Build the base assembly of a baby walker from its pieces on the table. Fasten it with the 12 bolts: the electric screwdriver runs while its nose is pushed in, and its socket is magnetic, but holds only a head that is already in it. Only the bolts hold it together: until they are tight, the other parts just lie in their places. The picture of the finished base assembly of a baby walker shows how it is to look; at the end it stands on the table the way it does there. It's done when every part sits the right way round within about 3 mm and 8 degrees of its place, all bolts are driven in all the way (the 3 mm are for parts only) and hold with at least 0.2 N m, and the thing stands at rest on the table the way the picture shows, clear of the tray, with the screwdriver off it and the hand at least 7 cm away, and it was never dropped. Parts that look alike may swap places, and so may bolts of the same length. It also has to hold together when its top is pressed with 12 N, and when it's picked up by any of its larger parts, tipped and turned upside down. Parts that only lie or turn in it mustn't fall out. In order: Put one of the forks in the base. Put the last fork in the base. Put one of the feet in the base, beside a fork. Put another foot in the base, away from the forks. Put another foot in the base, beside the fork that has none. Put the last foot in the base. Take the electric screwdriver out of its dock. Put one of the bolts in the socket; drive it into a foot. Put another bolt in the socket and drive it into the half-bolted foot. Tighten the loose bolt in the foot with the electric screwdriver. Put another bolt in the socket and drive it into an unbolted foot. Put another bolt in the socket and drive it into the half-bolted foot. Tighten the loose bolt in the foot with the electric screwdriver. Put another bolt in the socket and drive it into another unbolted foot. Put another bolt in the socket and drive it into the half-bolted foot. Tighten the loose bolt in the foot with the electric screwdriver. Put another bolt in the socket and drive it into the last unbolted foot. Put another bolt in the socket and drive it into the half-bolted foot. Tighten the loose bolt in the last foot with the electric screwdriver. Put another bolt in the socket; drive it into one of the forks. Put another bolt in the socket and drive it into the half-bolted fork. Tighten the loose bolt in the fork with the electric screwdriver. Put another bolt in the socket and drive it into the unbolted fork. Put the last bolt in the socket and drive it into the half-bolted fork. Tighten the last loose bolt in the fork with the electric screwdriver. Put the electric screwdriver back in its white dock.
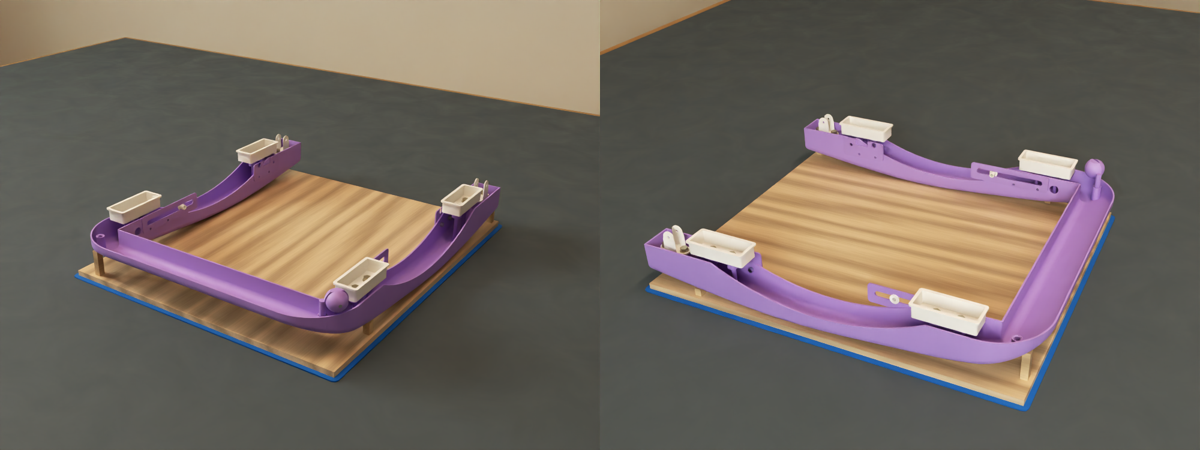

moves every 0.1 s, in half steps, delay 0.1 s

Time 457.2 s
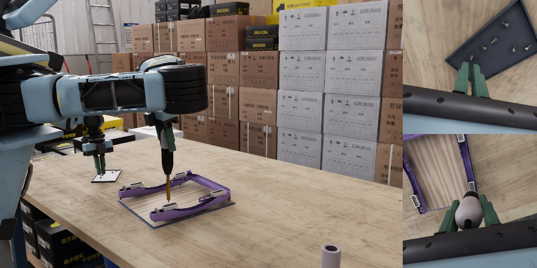C513 R473573524517598512556500417036e489520444 L396624624509599487581500559007e316550623

hold
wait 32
R497506499 L500510500
R495514498 L500520500
R495516498 L499520498
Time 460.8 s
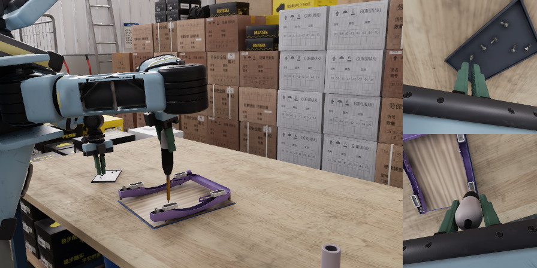C513 R473574524517598512556500417036e489521444 L396625624509599487581500559007e317551623

R497512497 L502514499
R499510498 L502510499
R499508498 L500506500
R500506500 Le500496504
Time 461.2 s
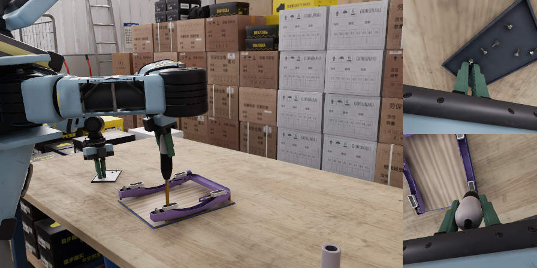C513 R473577523517598512556500417036e489523444 L396628624509599487581500559007e317552623

Re502498499 L500502500
hold
R500496500
hold
